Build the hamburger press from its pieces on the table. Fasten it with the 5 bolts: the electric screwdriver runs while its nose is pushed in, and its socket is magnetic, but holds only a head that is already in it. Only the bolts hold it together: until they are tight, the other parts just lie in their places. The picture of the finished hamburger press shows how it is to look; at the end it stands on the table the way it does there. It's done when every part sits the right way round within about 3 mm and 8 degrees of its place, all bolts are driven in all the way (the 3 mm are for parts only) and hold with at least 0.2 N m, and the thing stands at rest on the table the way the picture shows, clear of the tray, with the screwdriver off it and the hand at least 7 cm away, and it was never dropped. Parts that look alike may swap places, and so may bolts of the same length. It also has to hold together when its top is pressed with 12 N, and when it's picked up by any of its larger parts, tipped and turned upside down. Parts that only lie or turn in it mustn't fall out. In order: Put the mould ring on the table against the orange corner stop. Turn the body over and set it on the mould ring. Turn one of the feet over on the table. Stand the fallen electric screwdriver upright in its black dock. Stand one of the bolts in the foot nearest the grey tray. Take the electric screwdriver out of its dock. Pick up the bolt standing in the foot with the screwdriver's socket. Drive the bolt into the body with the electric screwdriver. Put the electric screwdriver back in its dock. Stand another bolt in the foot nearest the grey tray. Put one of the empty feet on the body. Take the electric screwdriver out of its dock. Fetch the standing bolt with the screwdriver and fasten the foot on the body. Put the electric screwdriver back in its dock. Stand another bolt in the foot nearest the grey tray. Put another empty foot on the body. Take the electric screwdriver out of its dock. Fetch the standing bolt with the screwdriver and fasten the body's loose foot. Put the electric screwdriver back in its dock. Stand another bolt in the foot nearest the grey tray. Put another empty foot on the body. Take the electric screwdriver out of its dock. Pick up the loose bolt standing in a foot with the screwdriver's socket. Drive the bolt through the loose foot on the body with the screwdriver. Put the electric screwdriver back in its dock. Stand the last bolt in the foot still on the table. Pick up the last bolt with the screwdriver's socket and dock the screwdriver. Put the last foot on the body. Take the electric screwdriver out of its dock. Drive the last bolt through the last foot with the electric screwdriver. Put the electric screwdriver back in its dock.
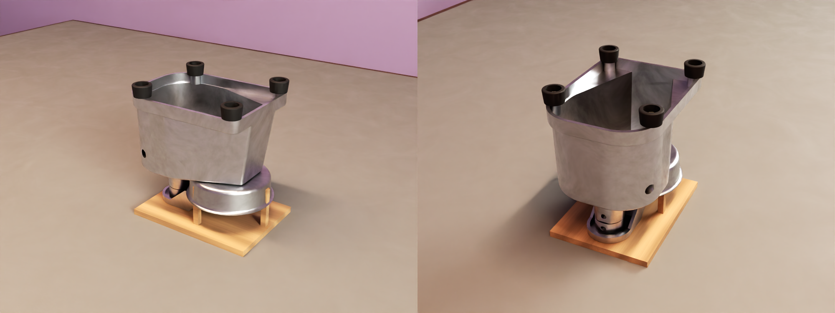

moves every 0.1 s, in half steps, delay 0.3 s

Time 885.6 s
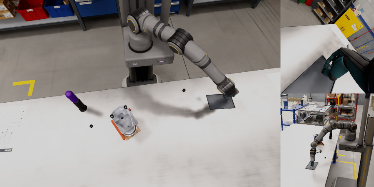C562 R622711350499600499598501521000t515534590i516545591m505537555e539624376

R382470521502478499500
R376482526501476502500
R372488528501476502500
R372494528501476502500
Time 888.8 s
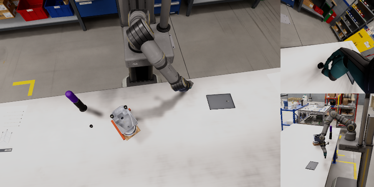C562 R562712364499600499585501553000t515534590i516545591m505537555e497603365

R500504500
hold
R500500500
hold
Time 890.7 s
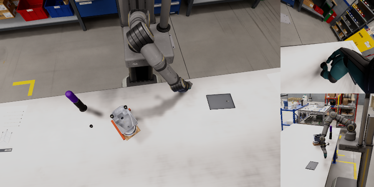C562 R562715364499600499585501553005t515527590i515552591m505537560e497605364

R507496487
R509498486
R509500484
R509500486
R505500488
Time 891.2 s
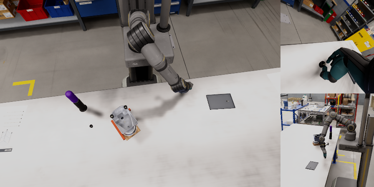C562 R563714363499600499585501553006t515526591i515552591m505537562e497605364

hold
hold
hold
hold
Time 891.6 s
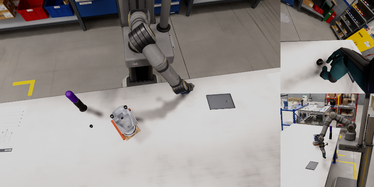C562 R564714361499600499585501553006t515526591i515552591m505537562e498606364

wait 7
Rt499504500i500497501
R498500501t500505500i501496501
R497500504i501495500
R496500505t500504500i501494500
R494498506i500495500
R493498508t500503500i500495500
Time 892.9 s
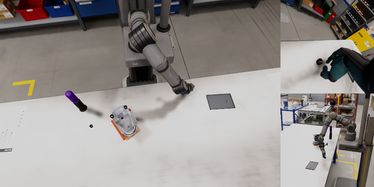C562 R564714360499600499585501553002t515529591i515550592m505537562e498606363

R493498508t500504499
R494500510t500504499
R493498508t500503497i501496497
R493498508t502511493i503488492m500500498
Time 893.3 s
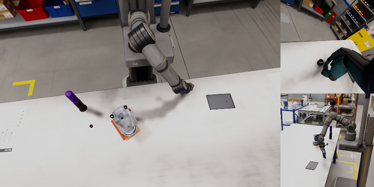C562 R564714361499600499585501553000t515532591i516544592m505537562e498606364

R493496508t503518487i504482485m500500497
R496492505t504522483i505479481
R500486500i505481483m500500497
R505482493m500500497
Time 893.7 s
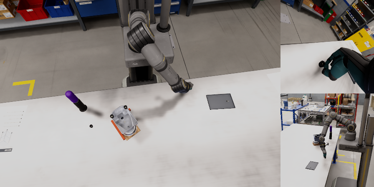C562 R563714363499600499585501553000t515534590i516543592m505537562e497606364

R508480489i505481482
R507484487m500500497
R505488488
R502492492m500500498
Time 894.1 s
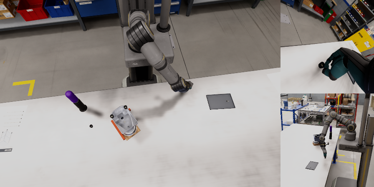C562 R563713363499600499585501553000t514535590i516542591m506537558e497604364

Rm500500498
hold
Rm500501498
hold
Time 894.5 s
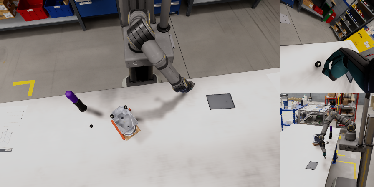C562 R564711361499600499585501553000t514536590i516542591m506537555e497603365

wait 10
Rt503518487i504483486
Rt503514497i501490499m500498507
Rt500494512i499512514m499503531
Rt499467515i500536515m499529549
Rt498456510i503543508m498550544
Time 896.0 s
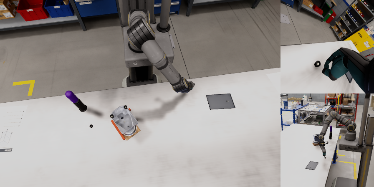C562 R564710361499600499585501553000t514536590i516542591m506538553e497603365

Rt499465503i504530500m499544523
Rt500479498i504515497m502526505
Rt500490498i502508498m502514500
hold
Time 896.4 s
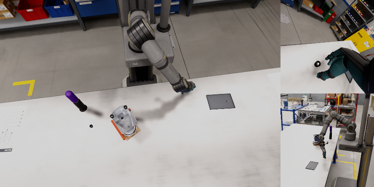C562 R564710361499600499585501553057t513504606i517578607m503569605e497603365

hold
hold
hold
hold
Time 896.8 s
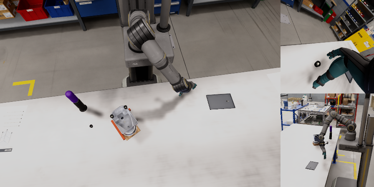C562 R564710361499600499585501553081t513490603i520590604m505589606e497603365

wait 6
R498498501
Re498502508
hold
R500498500e495508516
Re494508519
Re494512523
Re494514526
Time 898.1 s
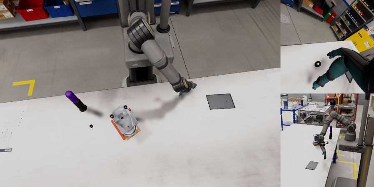C562 R564710361499600499585501553081t513489603i520590604m505590606e497603366

Re494514526
Re492516527
Re493518529
Re492522532
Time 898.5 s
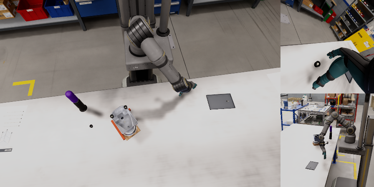C562 R564710361500600499585501553081t513489603i520590604m505590606e497605369

Re493522533
Re493524533
Re495524532
Re495526532
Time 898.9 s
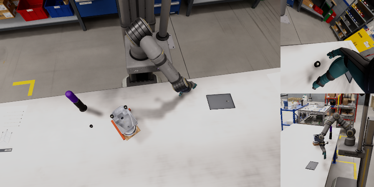C562 R564710361499600499585501553081t513489603i520590604m505590606e495608373

Re496524530
Re497524529
Re497522524
Re498520522
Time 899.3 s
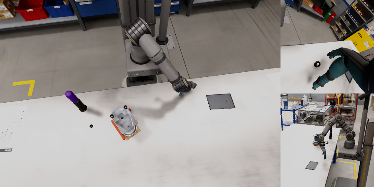C562 R564710361499600499585501553081t513489603i520590604m505590606e494612378

R497502499
Re498514513
hold
hold
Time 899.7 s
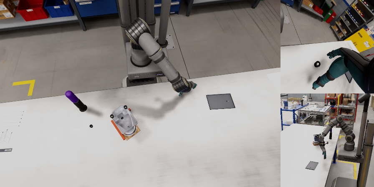C562 R564710361499600499585501553081t513489603i520590604m505590606e494615383

hold
hold
hold
hold
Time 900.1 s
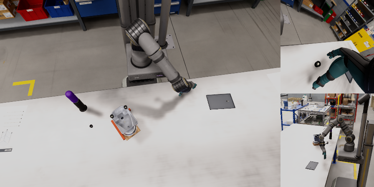C562 R564710361499600499585501553081t513489603i520590604m505590606e494617384

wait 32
R499498498
R498480496
R496456493500502500500t500506501i500496501m500498499
R490424478500510500500t500512501i500490501m500493499
R483402459500522500500t500516501i500486501m500488500
R473396442500532500500t500513500i500488500m500487500
R468402429500542500500t500512500i500489500m500487500
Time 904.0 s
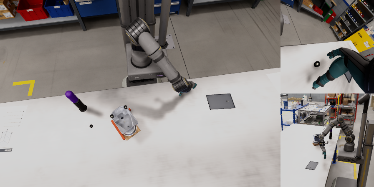C562 R564708361499600499585501553081t513490603i520589604m505589606e494616386

R463418422500546500500t500513500i500488500m500488500
R458430418500550500500t500508500i500488500m500488500
R456442419500550500500t500506500i500495500m500493500
R453450421500550500500i500496500m500495500
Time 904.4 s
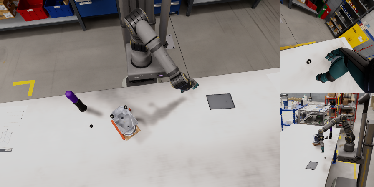C562 R560693353499600499592501540055t513507604i520573605m505575605e493611394

R451458422500550500500m500499500
R447462424500550500500t501513497i500492498m500494498
R442468427500550500500t502525493i499486497m500488497
R439470429500550500500t500499500i500501500m500499500
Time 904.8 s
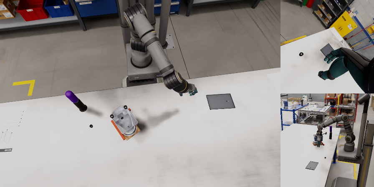C562 R554683341499600499599501514035t513516604i520563605m505564605e492609399

R432474430500550500500
R431474431500550500500m500506502
R425478433500550500500
R422480435497552499500
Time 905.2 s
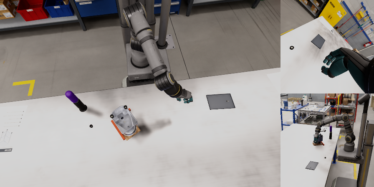C562 R545677329499600500599501486010t514532601i519553604m505556603e491608400

R418482437498550501500
R415484439498550501500
R411486441500550500500
R409488445500550500500
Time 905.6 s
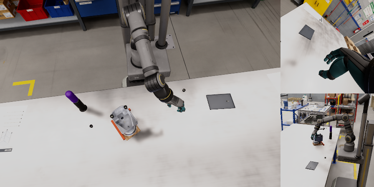C562 R533674318499600500591501459031t513518604i520561605m505562605e490608400

R407492450500550500500
R403494455500550500500
R400498458498550501500
R398500462500550500500
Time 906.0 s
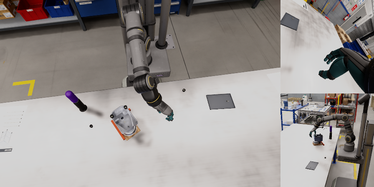C562 R519671309499600500577501436031t513518604i520561605m505562605e488609400

R393504467498550501500
R391506470500550500500
R386508475498550501500
R385512480500552500500
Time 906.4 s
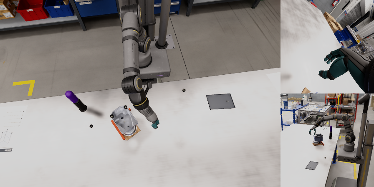C562 R504671302499600500556501417031t513518604i520561605m505562605e487609399

R383516486500552500500
R383518490500550500500
R382520496501550502500
R380522501499550503500
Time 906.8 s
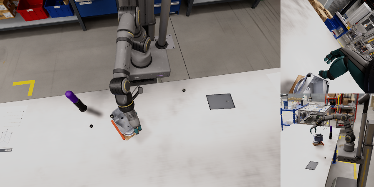C562 R486672298499600500532501405031t513518604i520561605m505562605e485610399

R377524508499550503500
R374528511498550501500
R373536517500550500500
R372542524500550500500
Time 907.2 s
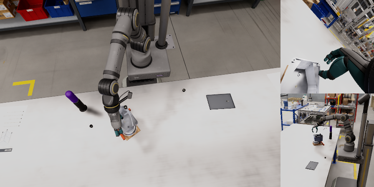C562 R467675297500600501504501400031t513518604i520561605m505562605e483611397

R375550529501548502500
R378558534501546502500
R386568537501542502500
R397578540500536500500
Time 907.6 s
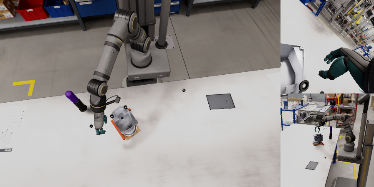C562 R447680300500600501477501403031t513518604i520561605m505562605e481612395

R414586535500526500500
R433590527498516501500
R457584517
R475572509
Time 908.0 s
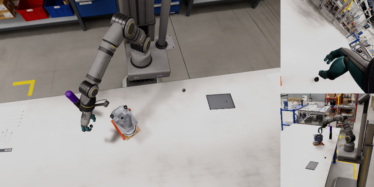C562 R429690306500600501454501411031t513518604i520561605m505562605e477615392

R489550506500502500500
hold
hold
hold
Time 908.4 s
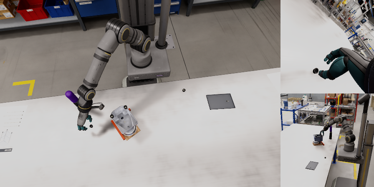C562 R420704309500600501448500414031t513518604i520561605m505562605e471619389

hold
hold
hold
hold
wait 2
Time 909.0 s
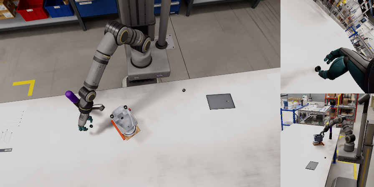C562 R420707310500600501448501415031t513518604i520561605m505562605e470620388

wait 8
R502504499
R503510501
R505520502
R505526502
R507528501
R507526501
R507522501
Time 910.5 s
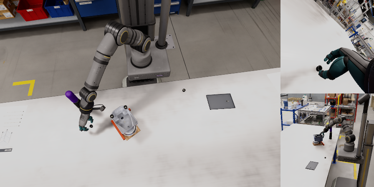C562 R420709310500600501448501415031t513518604i520561605m505562605e470620388

R505518502
R503512501
hold
hold
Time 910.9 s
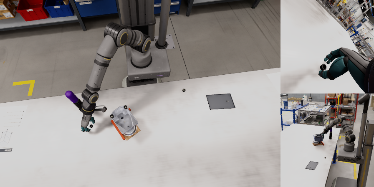C562 R421713310500600501448501415031t513518604i520561605m505562605e469621387

Rt500502500i500498500m500498500
Rt500504500i500496500m500495500
hold
Rt500504500i500496500m500495500
Rt500504500i500496500m500495500
Rt500504500i500496500m500495500
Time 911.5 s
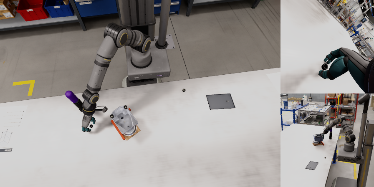C562 R421714310500600501448501415030t513518604i520560605m505561605e469622386

Rt500505500i500496500m500495500
Rt500506500i500496500m500495500
Rt500506500i500496500m500495500
Rt500507499i500496500m500495500
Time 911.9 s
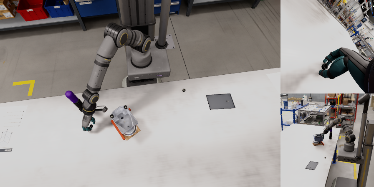C562 R421714310500600501448501415022t513520605i520555605m505554605e469622386

Rt500508499i500495500m500495500
Rt500507499i500495500
Rt500503499i500495500m500500499
Rt500505499i500498500m500498499
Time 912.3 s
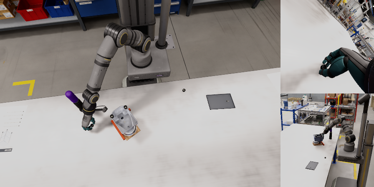C562 R422714310500600501448501415016t513521605i520550605m505549606e469622386

Rt500507499m500497499
Rt500507499i500500499
hold
hold
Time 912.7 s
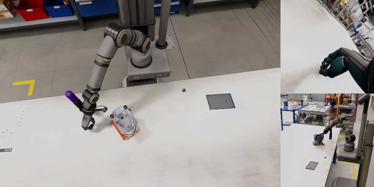C562 R421714310500600501448501415013t513522605i520546606m505548606e469622386

hold
hold
hold
hold
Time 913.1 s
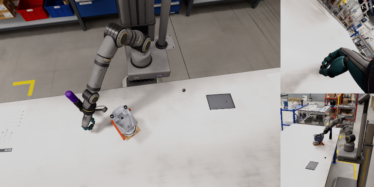C562 R421714310500600501448501415013t513522605i520547605m506548606e469622386

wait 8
Ri499499500
hold
hold
R499500498
R499496498
R499492498
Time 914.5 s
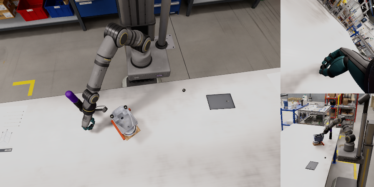C562 R421714310500600501448501415013t513522605i520547605m506548606e469622386

R500488500
R500484500
R502480499
R505468493
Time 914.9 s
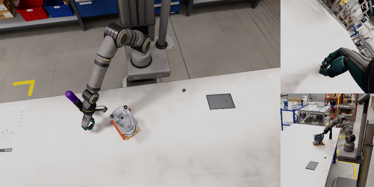C562 R421714310500600501448501415012t513523605i520547605m506548606e469622386

R509450484
R522428461
R536412440
R553406421
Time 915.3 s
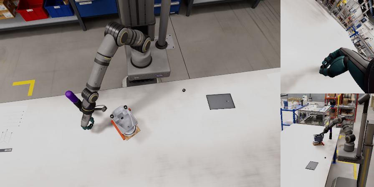C562 R421711310500600501448501415012t513523605i520547605m506548606e470620387

R564408413
R577414415
R588418418
R600422428
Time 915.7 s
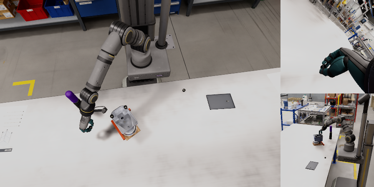C562 R426698302500600501448501415012t513523605i520547605m506548606e476619386

R607428437
R615434452
R621440464
R629450482
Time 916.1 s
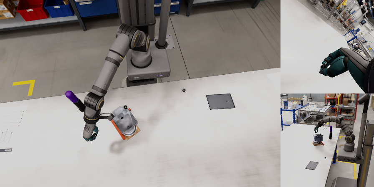C562 R439685289500600501448501415012t513523605i520547605m506548606e483620382

R634458500
R635472523
R633480540
R624494558
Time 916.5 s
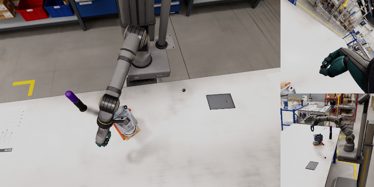C562 R458675282500600501448500415012t513523605i520547605m506548606e492620381

R615504574
R590518583
R563528587
R524534574
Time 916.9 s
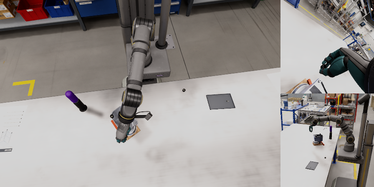C562 R479671287500600500448500415012t513523605i520547605m506548606e500615388

R495536555
R483526532
hold
hold
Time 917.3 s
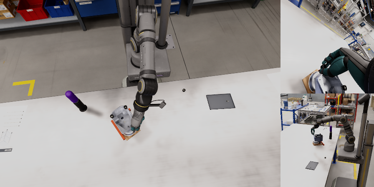C562 R491675300500600500448500415012t513523605i520547605m506548606e502609400

hold
hold
hold
hold
